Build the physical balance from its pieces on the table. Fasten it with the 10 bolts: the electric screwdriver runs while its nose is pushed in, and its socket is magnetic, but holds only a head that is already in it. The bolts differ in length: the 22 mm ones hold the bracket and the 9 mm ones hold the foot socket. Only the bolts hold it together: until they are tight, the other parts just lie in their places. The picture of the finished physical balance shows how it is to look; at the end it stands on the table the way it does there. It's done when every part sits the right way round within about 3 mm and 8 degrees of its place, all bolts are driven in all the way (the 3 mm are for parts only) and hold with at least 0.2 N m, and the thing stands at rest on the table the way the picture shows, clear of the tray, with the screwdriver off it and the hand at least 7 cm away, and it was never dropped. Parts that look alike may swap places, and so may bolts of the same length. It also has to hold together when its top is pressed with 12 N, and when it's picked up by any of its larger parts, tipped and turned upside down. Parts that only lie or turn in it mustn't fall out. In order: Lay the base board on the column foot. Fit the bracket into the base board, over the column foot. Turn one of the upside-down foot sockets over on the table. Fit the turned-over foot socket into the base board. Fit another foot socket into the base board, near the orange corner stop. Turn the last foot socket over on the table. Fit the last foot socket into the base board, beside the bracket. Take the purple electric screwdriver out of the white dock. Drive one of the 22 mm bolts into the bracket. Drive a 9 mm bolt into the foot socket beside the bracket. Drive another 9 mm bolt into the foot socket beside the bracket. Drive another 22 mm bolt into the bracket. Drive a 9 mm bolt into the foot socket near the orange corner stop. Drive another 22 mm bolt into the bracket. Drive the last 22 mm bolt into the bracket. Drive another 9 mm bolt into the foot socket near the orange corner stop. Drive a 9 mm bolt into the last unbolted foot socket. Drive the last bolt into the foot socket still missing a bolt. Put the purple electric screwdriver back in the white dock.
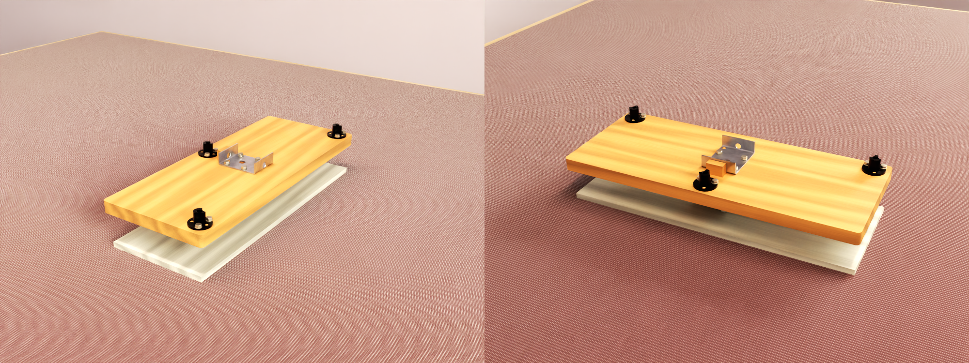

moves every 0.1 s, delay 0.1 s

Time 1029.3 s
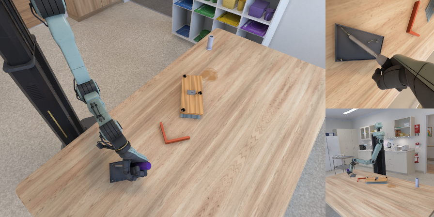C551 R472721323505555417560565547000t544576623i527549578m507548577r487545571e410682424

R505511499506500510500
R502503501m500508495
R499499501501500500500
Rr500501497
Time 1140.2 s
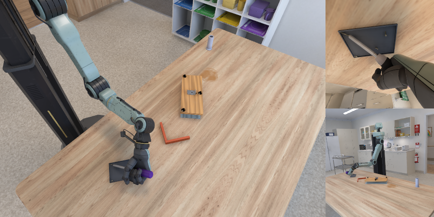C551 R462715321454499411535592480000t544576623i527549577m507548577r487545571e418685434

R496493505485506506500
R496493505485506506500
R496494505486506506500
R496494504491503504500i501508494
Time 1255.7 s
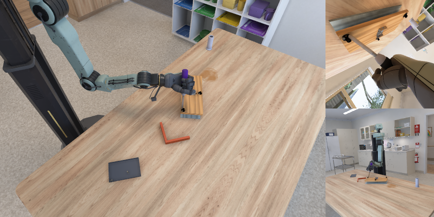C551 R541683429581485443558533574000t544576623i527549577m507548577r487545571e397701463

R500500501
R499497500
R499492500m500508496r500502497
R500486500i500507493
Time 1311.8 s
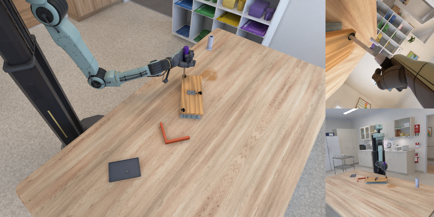C551 R550685488599503490510501599000t544576623i527549578m507548577r487545571e407700467

hold
hold
Rm499508495
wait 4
R500503500499500499500
R500502499500500501500
R500502498501500501500
R499502497503500500500i500507492
R497503492506500499500
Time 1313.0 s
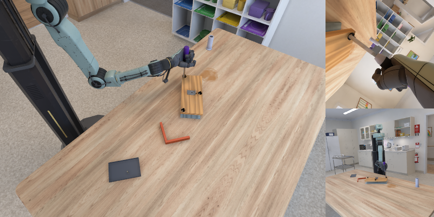C551 R550685487599504490510499599000t544576623i527549578m507548577r487545571e407700467

R497505486510500498500
R497506483513500498500m501508496
R497507482514500499500
R497508483513500499500
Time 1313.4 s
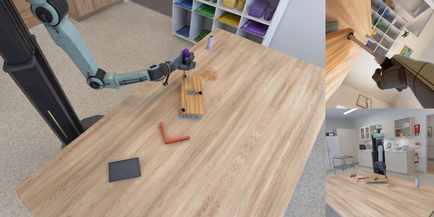C551 R549686481599503490510483598000t544576623i527549578m507548577r487545571e405701465

R497508485511500499500
R498506491508500499500m500508495
R499502497
R500499500
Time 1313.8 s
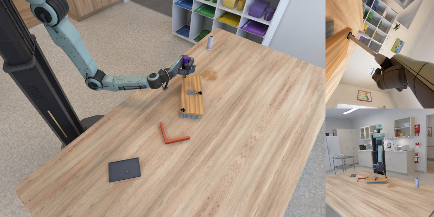C551 R549688476600503491510468594000t544576623i527549578m507548577r487545571e405701464

R500496501
R499490501r499502497
R499485500i501507493
R500487499
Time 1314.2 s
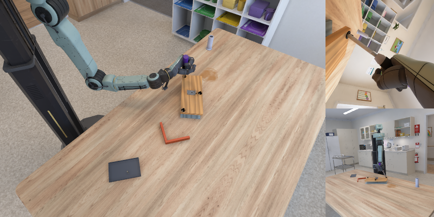C551 R549685476600503491510469594000t544576623i527549577m507548577r486545571e405701464

hold
Rm499508495
hold
hold
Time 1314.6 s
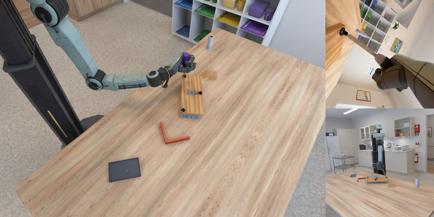C551 R549683476600503491510469594000t544576623i527549577m507548577r486545571e405701464

Rr500502497
hold
hold
hold
hold
Rm500509496
Rr501502497
hold
hold
hold
Rm501508495
hold
Rr499502497
hold
hold
hold
Rm499508495
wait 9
Rm500509496
hold
hold
hold
hold
Rr500503498
hold
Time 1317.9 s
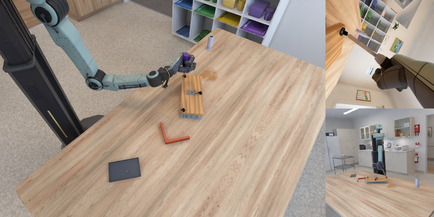C551 R549683476600503491510469594000t544576623i527549578m507548578r486545571e405701464

hold
hold
Rm500508495r500502497
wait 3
R499498500r500502497
R499495500
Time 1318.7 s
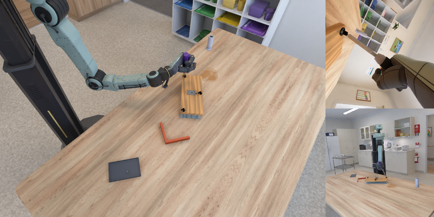C551 R549683476600503491510469594000t544576623i527549578m507548577r487545571e405701464

R500490500e500492500
R500484500e500484500
R500479500e500478500
R500476500e500475500
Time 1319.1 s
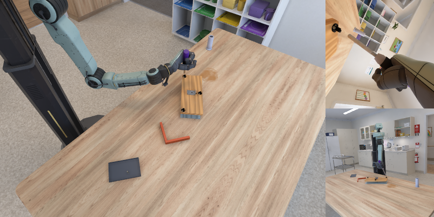C551 R549676476600503491510469594000t544576623i527549578m507548577r487545571e405695464

R500472500e500471500
R499469500e499467500
R499467500r500502496e499462500
R500464500e498456500
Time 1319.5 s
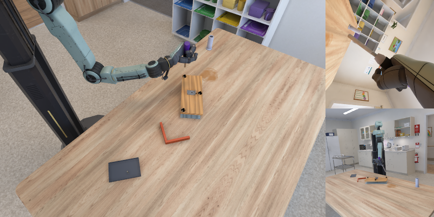C551 R549663476600503491510469594000t544576623i527549578m507548577r487545571e406685464

R500464500e498450501
R500464501r500502497e496445501
R500465500e494440501
R500467500e493437501
